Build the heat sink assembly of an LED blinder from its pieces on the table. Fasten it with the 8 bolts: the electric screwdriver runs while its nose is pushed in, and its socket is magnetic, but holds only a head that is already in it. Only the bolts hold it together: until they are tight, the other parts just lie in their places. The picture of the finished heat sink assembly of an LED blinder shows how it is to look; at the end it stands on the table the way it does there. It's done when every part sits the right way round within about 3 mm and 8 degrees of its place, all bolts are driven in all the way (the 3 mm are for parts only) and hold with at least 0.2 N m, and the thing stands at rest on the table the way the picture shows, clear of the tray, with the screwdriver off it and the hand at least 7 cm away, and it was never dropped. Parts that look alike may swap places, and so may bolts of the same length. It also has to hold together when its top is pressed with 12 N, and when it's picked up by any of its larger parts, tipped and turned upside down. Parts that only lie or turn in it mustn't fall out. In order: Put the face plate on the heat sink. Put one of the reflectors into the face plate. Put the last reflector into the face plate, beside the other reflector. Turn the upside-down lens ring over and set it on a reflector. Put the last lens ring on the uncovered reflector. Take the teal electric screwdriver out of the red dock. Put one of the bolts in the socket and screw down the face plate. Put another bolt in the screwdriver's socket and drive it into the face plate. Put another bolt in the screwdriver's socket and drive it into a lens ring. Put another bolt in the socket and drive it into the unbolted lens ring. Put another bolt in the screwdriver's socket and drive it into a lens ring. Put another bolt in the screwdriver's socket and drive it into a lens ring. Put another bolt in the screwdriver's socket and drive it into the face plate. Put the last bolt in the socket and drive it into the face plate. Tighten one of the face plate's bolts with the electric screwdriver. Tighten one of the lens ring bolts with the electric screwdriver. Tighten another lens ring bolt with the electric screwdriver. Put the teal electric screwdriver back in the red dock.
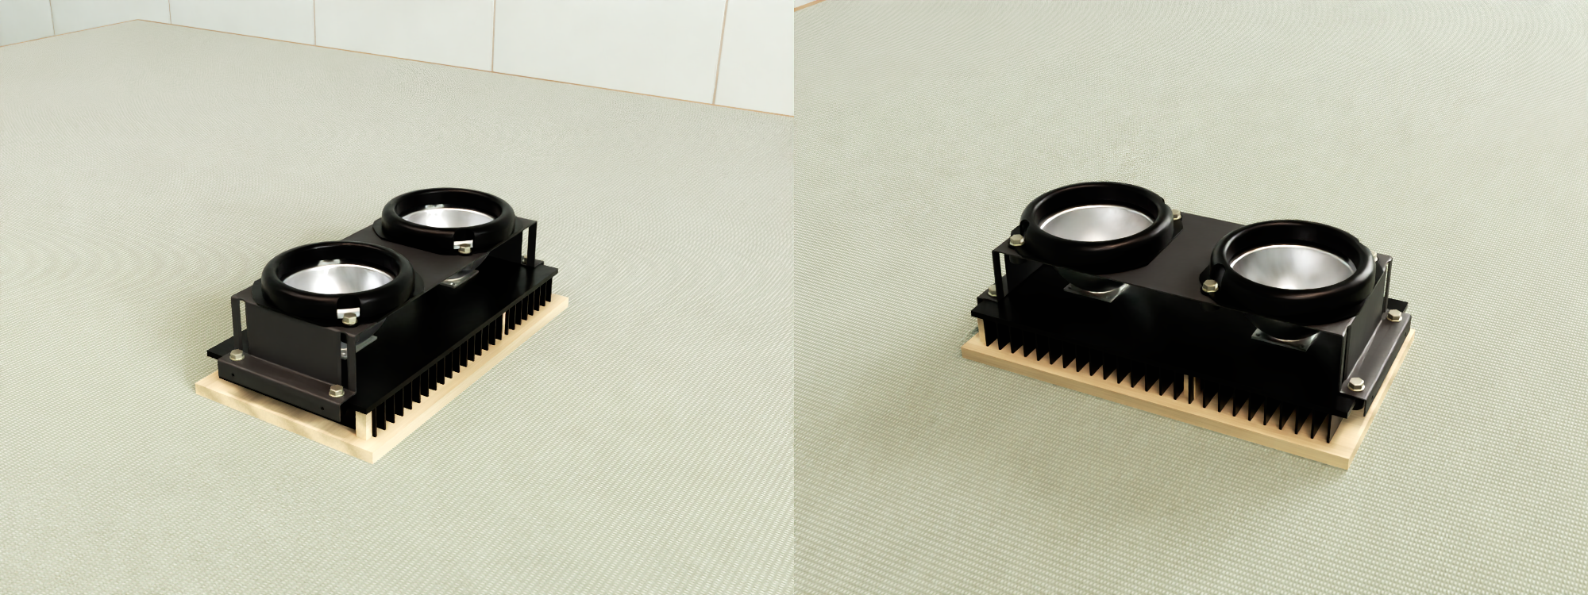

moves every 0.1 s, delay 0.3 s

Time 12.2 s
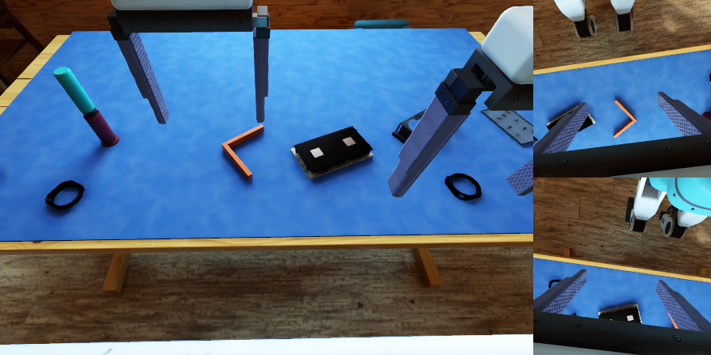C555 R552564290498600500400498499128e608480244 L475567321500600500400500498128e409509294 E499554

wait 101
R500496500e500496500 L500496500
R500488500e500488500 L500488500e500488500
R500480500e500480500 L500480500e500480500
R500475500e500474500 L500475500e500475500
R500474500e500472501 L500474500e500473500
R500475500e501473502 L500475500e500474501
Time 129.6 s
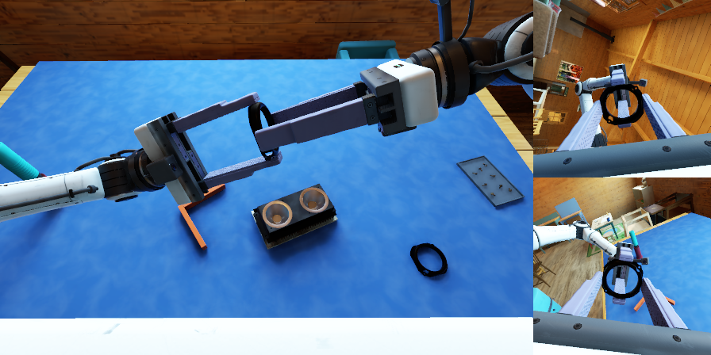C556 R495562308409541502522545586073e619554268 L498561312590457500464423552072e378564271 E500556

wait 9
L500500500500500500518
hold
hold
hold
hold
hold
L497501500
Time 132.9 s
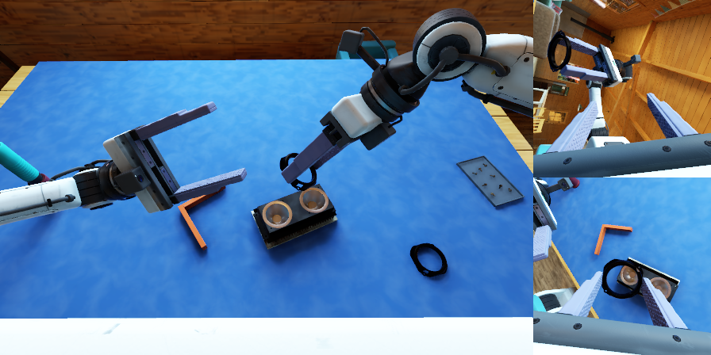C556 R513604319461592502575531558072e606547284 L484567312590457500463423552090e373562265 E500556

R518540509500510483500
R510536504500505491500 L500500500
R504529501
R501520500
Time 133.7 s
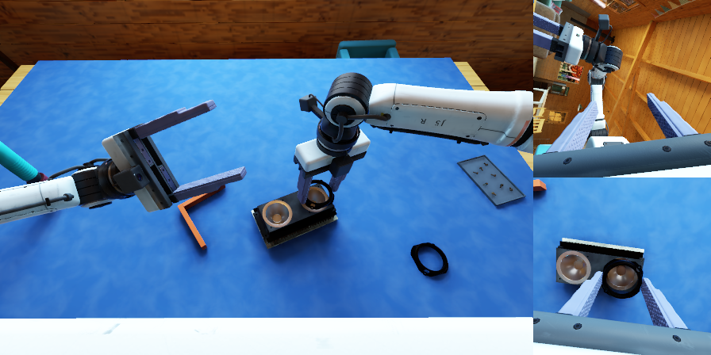C556 R525633325501600501592499538072e593552292 L484566312590457500464423552090e373562265 E500556

hold
hold
hold
hold
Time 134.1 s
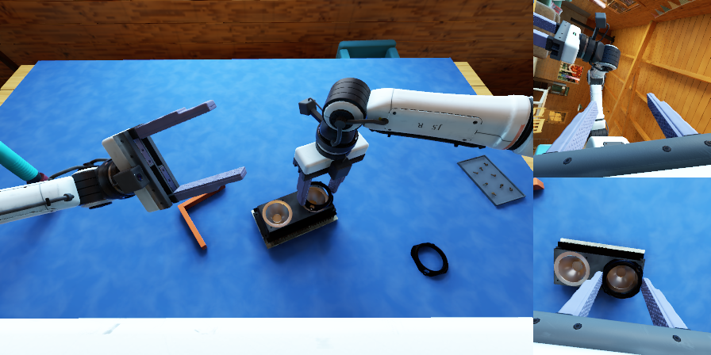C556 R525634325501600501592499538072e593552293 L484566312590457500464423552090e373562265 E500556

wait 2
R500503499499500500500
R499506499498501500500
R499508500
R500507501
R500506500
R499505500
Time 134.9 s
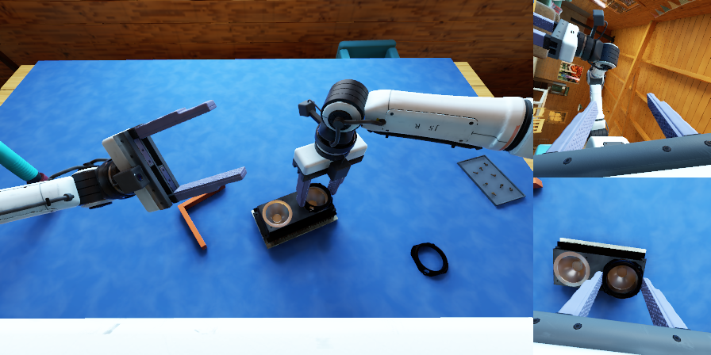C556 R524637325501600499593499537072e592553293 L484566312590457500463423552090e373562265 E500556

hold
hold
hold
hold
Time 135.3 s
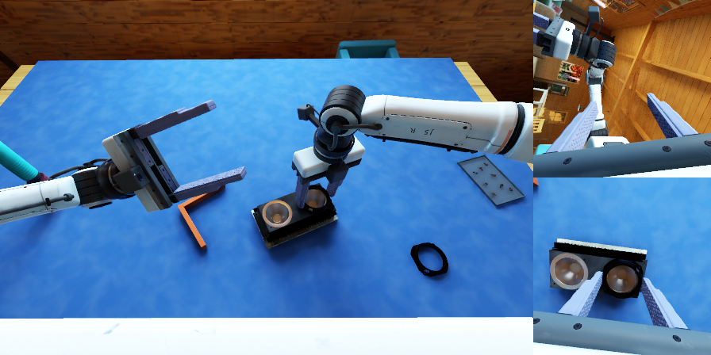C556 R524638325501600500593499537072e592554293 L484566312590457500464423552090e373562265 E500556

hold
R500501500500500501514
R500501500500500501508
hold
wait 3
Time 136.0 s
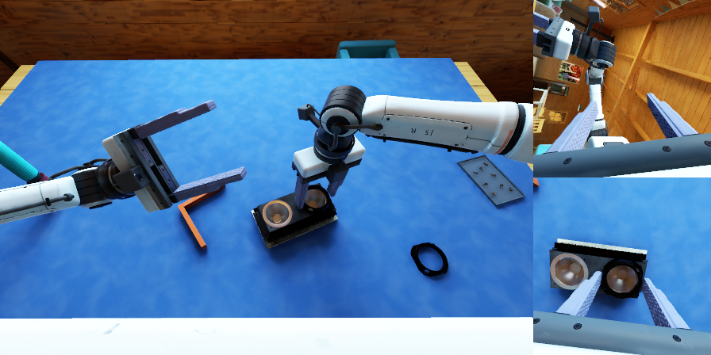C556 R524638325501600500593500537086e592554293 L484566312590457500464423552090e373562265 E500556

R500499500
R500495500
R500488500
R500479500
R500472501
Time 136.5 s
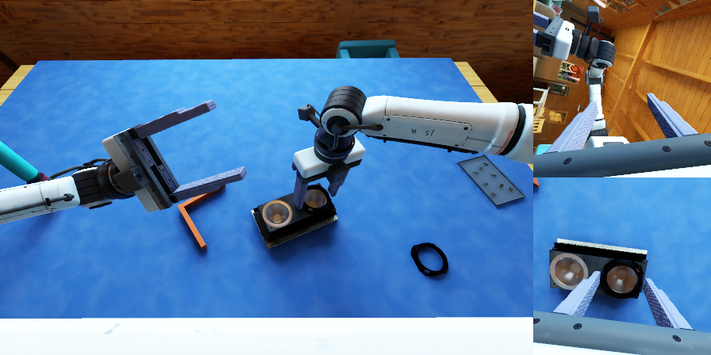C556 R524639325500600500593500537080e592554292 L484566312590457500464423552090e373562265 E500556

R500474501
R500482501
R500492500
R499497500
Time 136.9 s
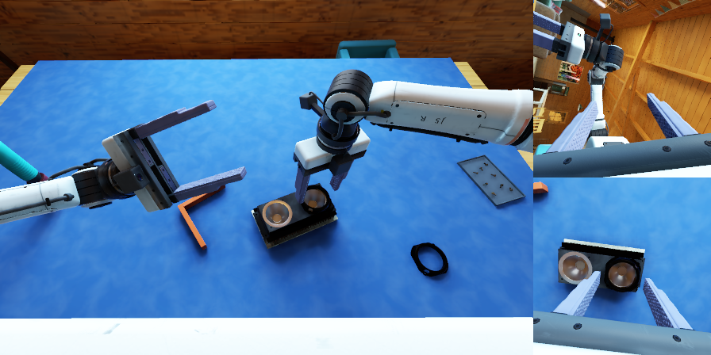C556 R524630325500600500593500537080e593551293 L484566312590457500463423552090e373562265 E500556

hold
R500500500
hold
hold
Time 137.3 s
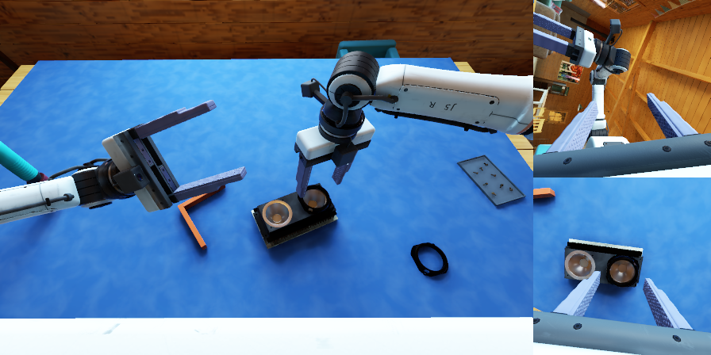C556 R524625325500600500593500537080e593548293 L484566312590457500464423552090e373562265 E500556

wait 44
R500495500
R501488500
R508485497
R517487492499501500505
R529496486500502500500
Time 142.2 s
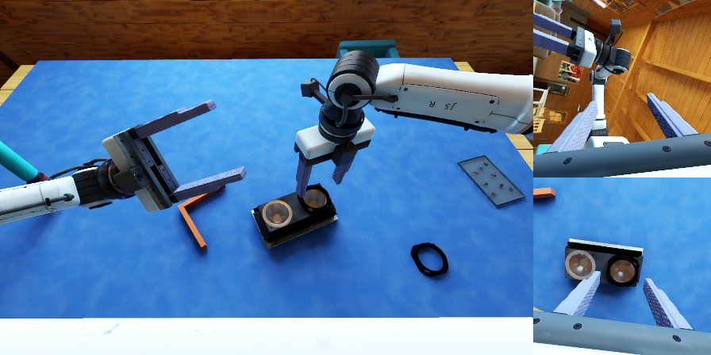C556 R524624325500600500593500537080e594548293 L484566312590457500464423552090e373562265 E500556

R539506481500503500504
R544513478500503499500e536499470
R545516478500503499500
R546516478500503500500
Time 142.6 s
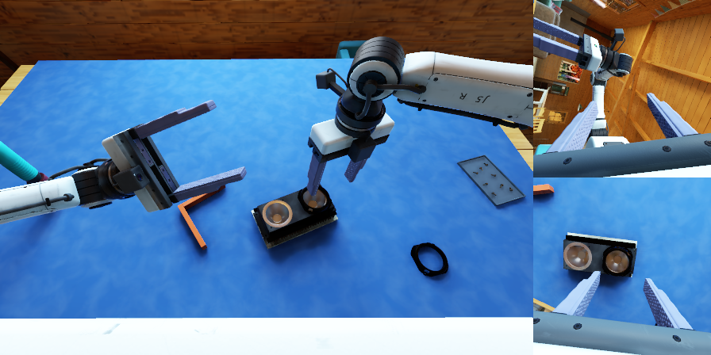C556 R531619322500600500593500536086e601546289 L484566312590457500463423552090e373562265 E500556

R546515477499503500503
R546513478499503500500
R545513479500503499504
R545513479500503499500
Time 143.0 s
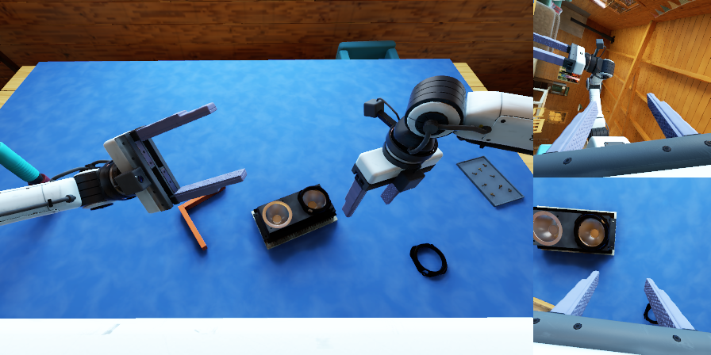C556 R554628311500600501595499531084e620546269 L484567312590457500464423552090e374562265 E500556

R545513477500503500500
R542512478500503500500
R537512481
R528509487500502499500
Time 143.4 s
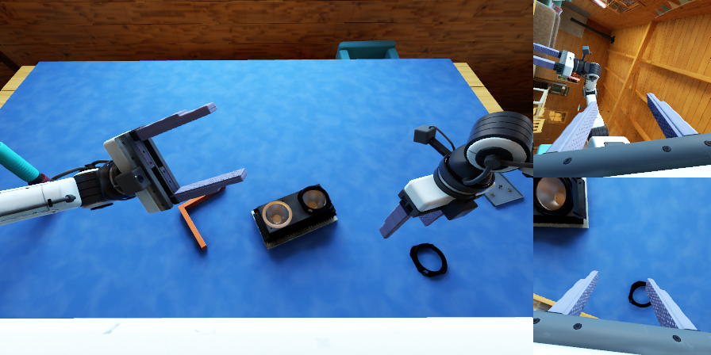C556 R571633303501600500596499527088e628545255 L484567312590457500464423552090e373562265 E500556

R519505492500502499505
R510502496
hold
R501500500500500500500
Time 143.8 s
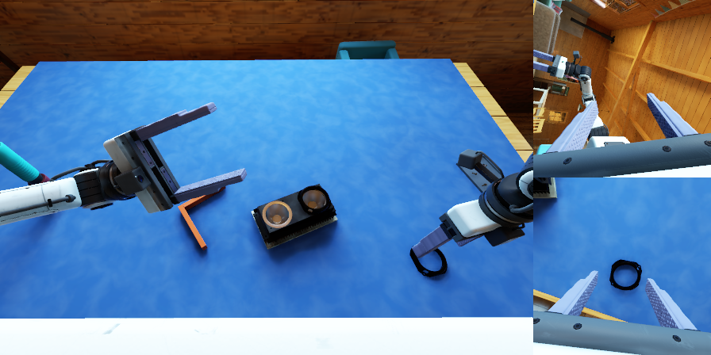C556 R587638294501600501597499524088e632541240 L484567312590457500464423552090e373562265 E500556

R500500500500500500496
hold
hold
R500500500500500500507
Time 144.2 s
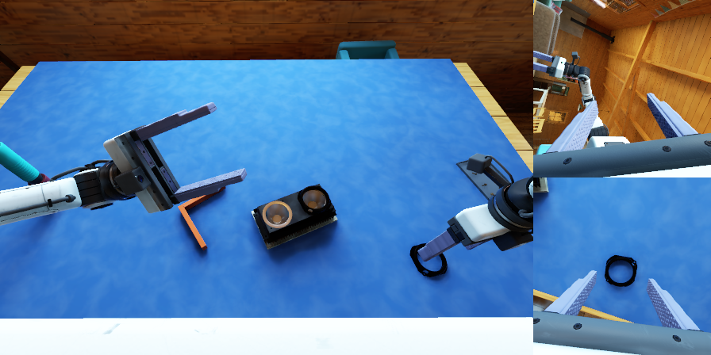C556 R590638293501600501597499523093e633541238 L484567312590457500464423552090e374562265 E500556

hold
hold
hold
hold
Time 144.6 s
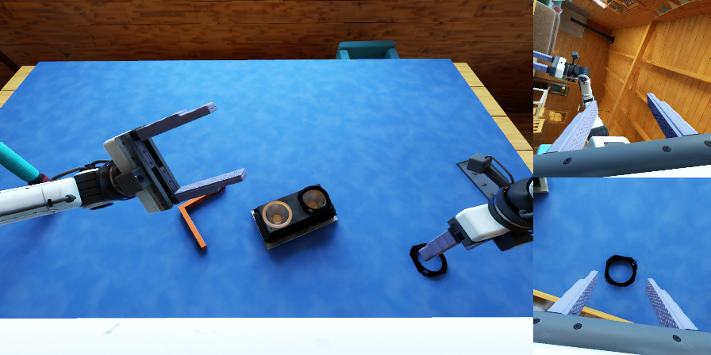C556 R589638293501600501597499523090e633541238 L484567312590457500464423552090e374562265 E500556

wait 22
R500503500
R499508500
R499516500500501500500
R498524499500502500500
R499526499500502500500
R499523499
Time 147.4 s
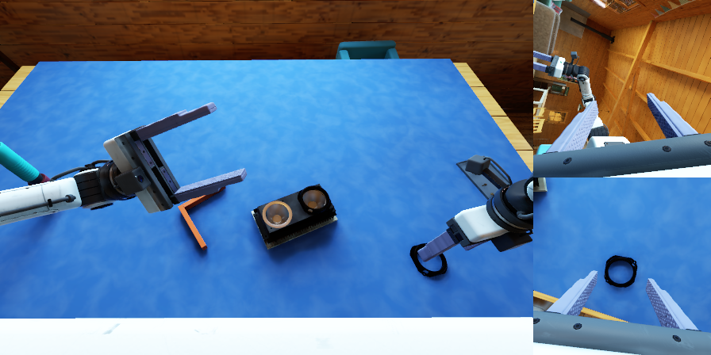C556 R589640293501600501597499523090e633541238 L484567312590457500464423552090e373562265 E500556

R500517500
R500510500
R500505500
hold
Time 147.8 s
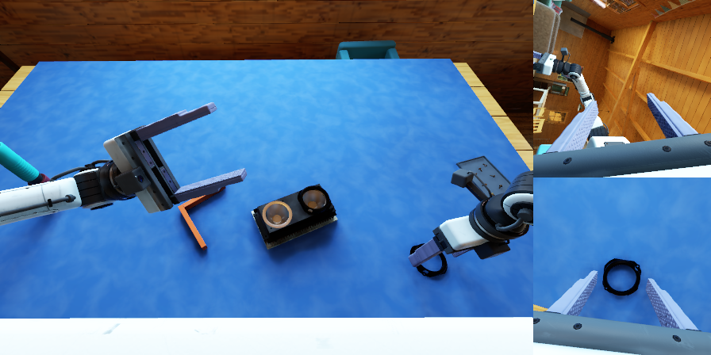C556 R589650293501600500598499521090e632545242 L484567312590457500464423552090e373562265 E500556

hold
R500500500500500500495
hold
hold
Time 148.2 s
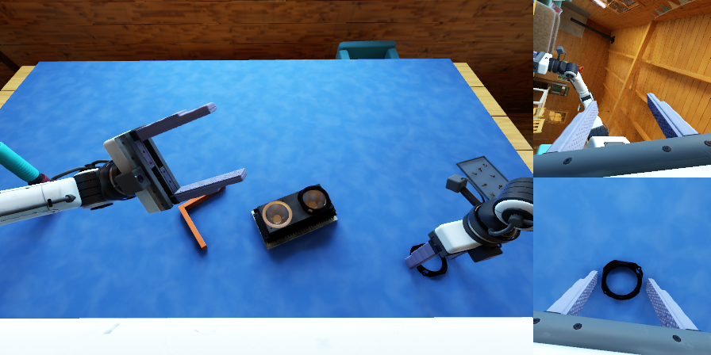C556 R589653293501600500598499521090e631546243 L484567312590457500464423552090e373562265 E500556

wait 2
R500500501500500500495
hold
R500500500500500500495
hold
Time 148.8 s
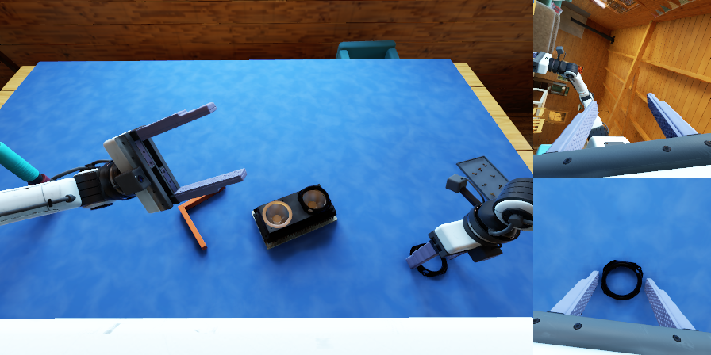C556 R589653293501600500598499521080e631546243 L484567312590457500464423552090e373562265 E500556

R500500500500501500495
hold
R500500500500500500495
hold
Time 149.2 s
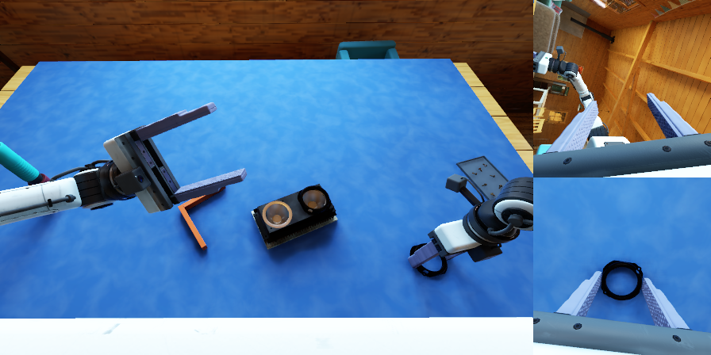C556 R589653293501600500598499521072e631546243 L484567312590457500464423552090e374562265 E500556

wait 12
R500496500 L499502500502499502500
R500489500 L497505501505498505500
R500478500 L494510500510496511500
R500467499 L491515500516495517500
R496461500 L488519500522495521500
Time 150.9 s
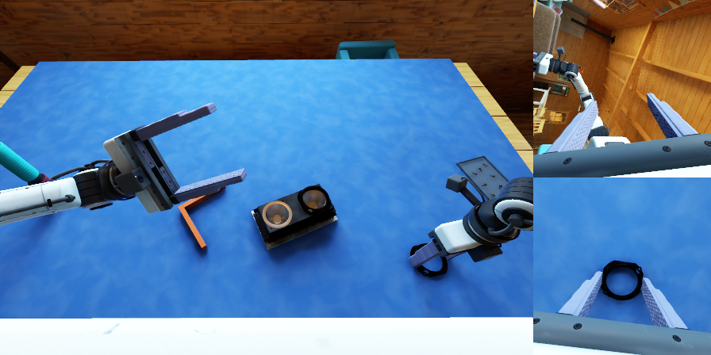C556 R589653293501600500598499520072e631546243 L484568312591458500464422551090e373562265 E500556

R490463502500499500500 L486524500525496524500
R479471506 L484525501526498526500
R468480509499498500500e495502525 L482525502527500526500
R459488512499497500500 L481525501527503526500
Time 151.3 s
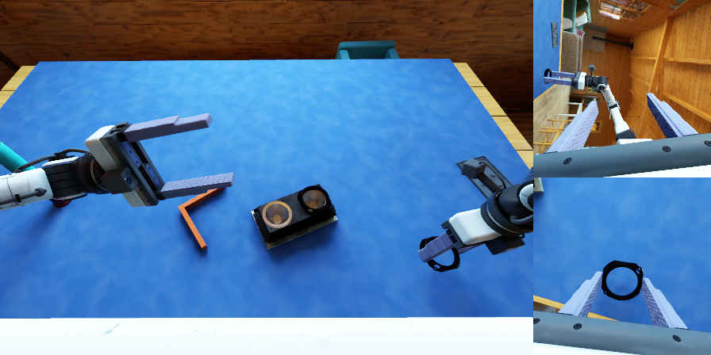C556 R588639293501600501598498520072e633541239 L481573311598480499481406528090e368555261 E500556

R454493513500497500500 L481525500526506526500
R451496512500497501500 L481524500525509526500
R450496513500497501500 L481524500524511527500e498484500
R450496513500497500500e473508546 L480524500523514527500
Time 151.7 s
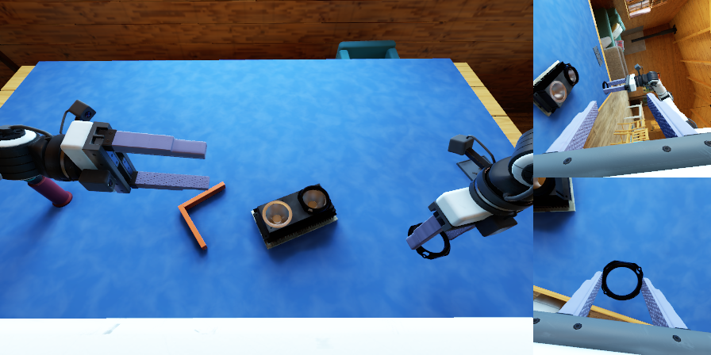C556 R573629297502600500597498524072e629543253 L473585311597525499524405482090e363544254 E500556

R450496513500497500500 L478523501522516526500
R450496513500497501500 L477524500520518526500
R450497512500497501500 L478524499518520526500
R450496512501497501500 L478522500516521526500
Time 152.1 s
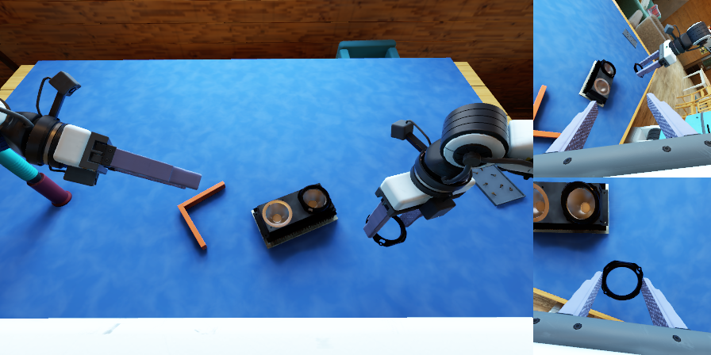C556 R554627302501600500596499528072e621546268 L466595310582557499548429449090e363538254 E500556

R451496512501497500500 L477522500514523527500
R451496513501497500500e457501529 L476521500512524527500
R451497514500497501500 L475521500509525526500
R453499513500497501500 L477518501506524524500
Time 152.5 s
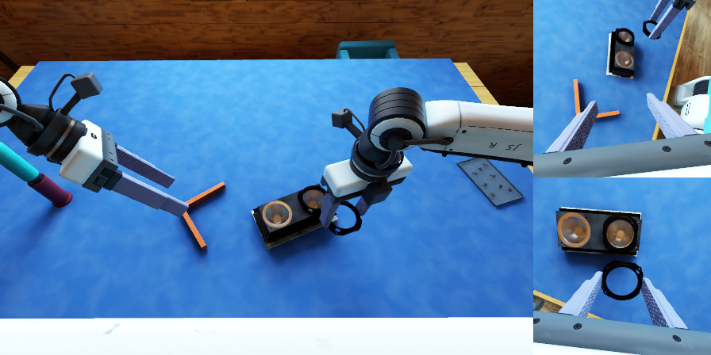C556 R529626309501600500595499533072e600550289 L455608309550587498546472416090e366535261 E500556

R456503512500497501500 L481514501504521521500
R467511510501498501500 L485510500502516516500
R483522505 L489507499501511511500
R494526502 L494503500500506507500
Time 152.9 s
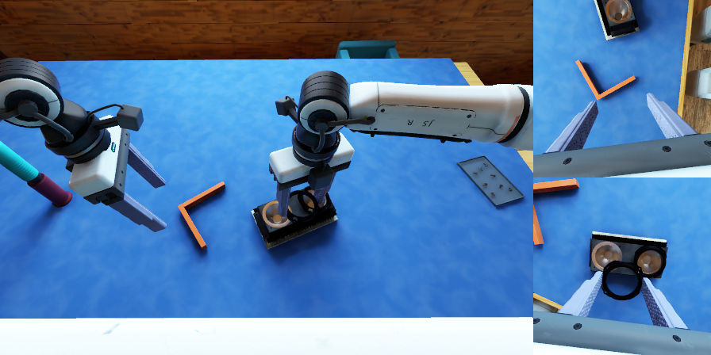C556 R508625314501600500593499537072e580551298 L444617308514599499517496402090e372532272 E500556

R499521501
R501512500 L500501500500501500500
R501505500
L500500499500500500500
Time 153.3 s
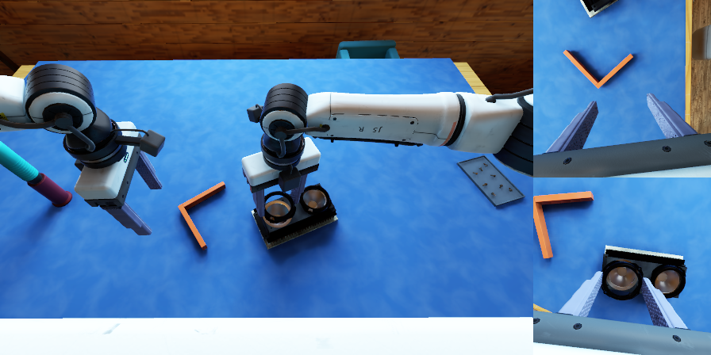C556 R501632317501600500593499538072e575555299 L440619308499600499503499400090e375532276 E500556

hold
hold
hold
hold
